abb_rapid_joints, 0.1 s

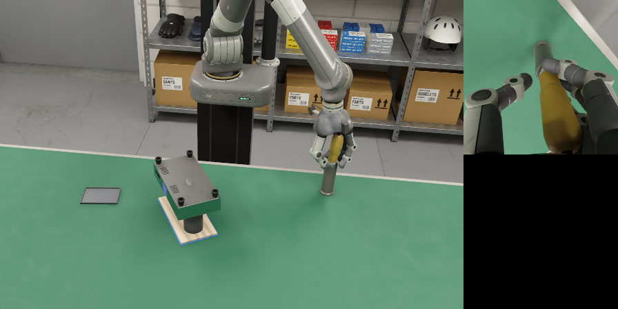R joints -21 27 30 114 -29 44 -76, 406 384 134, 4 11 -99, -60 80 6, 41, tips 0 -25 176, 30 10 173, 0 39 179, -30 17 176. Torso joints 714. Base. Camera 1739 199 1031, -82 -8 -56, -11 99 3
MoveAbsJ [-21.3,27.5,30.1,113.7,-29.2,43.5,-76.3], vmax, fine, tool0;
g_MoveTo 41.4;
Set_thumb [0.0,-25.5,175.6];
Set_index [30.3,10.3,173.0];
Set_middle [0.0,39.3,178.6];
Set_ring [-30.3,16.7,175.5];
Set_torso [713.6];
Set_base [0.0,0.0,0.0];

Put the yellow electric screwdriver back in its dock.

MoveAbsJ [-21.5,27.6,30.0,113.5,-29.2,43.5,-75.9], vmax, fine, tool0;
g_MoveTo 47.1;
Set_thumb [0.0,-31.6,175.5];
Set_index [30.3,40.6,178.6];
Set_middle [0.0,38.4,178.1];
Set_ring [-30.3,26.9,177.4];
